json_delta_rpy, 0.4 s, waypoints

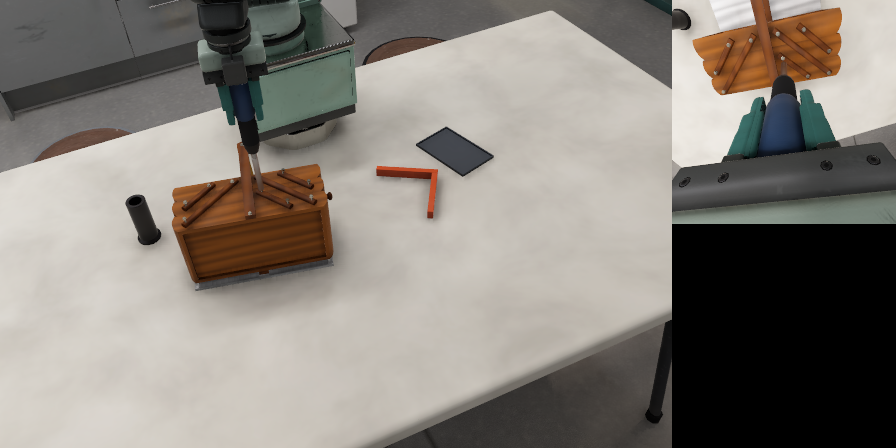R 384 -185 339, 1 0 -100, 22 98 0, 34. Camera 1240 -337 920, -67 22 -70, 39 92 -8

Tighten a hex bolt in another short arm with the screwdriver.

{"arm": {"position": {"x": 3.8, "y": -1.2, "z": 0.8}, "grip": 0.01}}
